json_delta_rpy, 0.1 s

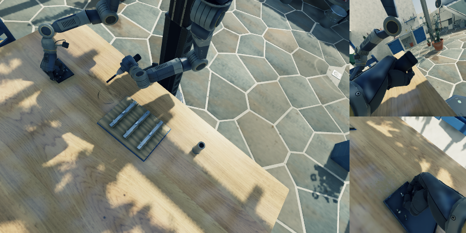R 501 -322 1, -7 20 -98, 94 34 0, 1, tips 17 35 106, 18 59 108, 6 43 74, -10 40 66, -21 39 59. L 189 -88 62, -33 -39 -86, 11 89 -44, 0, tips 36 -64 103, 20 -35 71, 5 -34 71, -9 -30 68, -21 -29 67. Base. Camera 664 455 907, -42 -16 -89, -63 76 17

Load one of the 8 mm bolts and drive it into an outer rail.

{"right": {"position": {"x": 1.0, "y": -1.0, "z": -0.5}, "rotation": {"roll": -0.1, "pitch": 0.0, "yaw": 3.8}}}
